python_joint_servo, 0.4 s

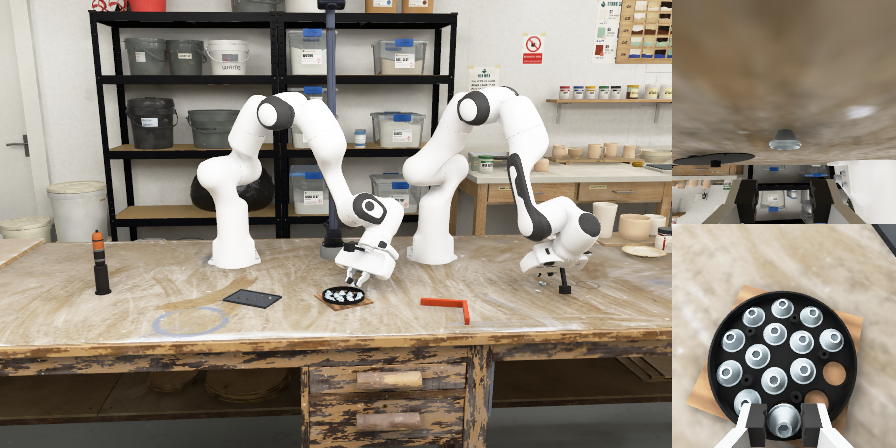R joints 51 35 9 117 -56 60 -30, 410 39 46, 46 -50 -73, -74 -68 0, 22. L joints -24 32 -12 123 -14 66 -18, 369 648 45, -68 -10 -73, 14 -99 0, 34. Camera 2013 -113 618, -97 6 -24, 6 100 0
right.servo_j([0.884, 0.612, 0.162, 2.037, -0.986, 1.052, -0.532])
right.gripper.move(0.022)
left.servo_j([-0.415, 0.552, -0.206, 2.146, -0.237, 1.148, -0.314])
left.gripper.move(0.034)

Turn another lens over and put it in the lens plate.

right.servo_j([0.883, 0.612, 0.162, 2.037, -0.985, 1.052, -0.533])
right.gripper.move(0.017)
left.servo_j([-0.414, 0.560, -0.205, 2.146, -0.237, 1.137, -0.312])
